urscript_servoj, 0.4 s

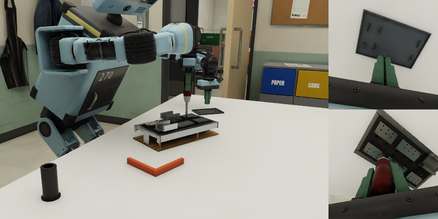R joints 123 11 -83 94 -86 97 64, 465 11 198, 0 0 -100, 33 -94 -1, 34. L joints 91 73 -70 110 -101 85 -8, 450 408 50, 0 0 -100, -68 -73 0, 2. Torso joints 370. Base. Camera 851 -1163 422, -37 89 -25, 92 39 2
servoj([2.1548, 0.2006, -1.4559, 1.6484, -1.4935, 1.6875, 1.1122]) # right
rq_move(177) # right
servoj([1.5802, 1.2736, -1.2213, 1.9116, -1.7556, 1.4835, -0.1325]) # left
rq_move(251) # left
set_torso([0.370])
set_base([0.000, 0.000, 0.0000])

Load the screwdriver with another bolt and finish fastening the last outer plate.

servoj([2.1504, 0.1998, -1.4610, 1.6468, -1.4990, 1.6834, 1.1121]) # right
rq_move(254) # right
servoj([1.5823, 1.2676, -1.2170, 1.9072, -1.7540, 1.4774, -0.1410]) # left
rq_move(255) # left
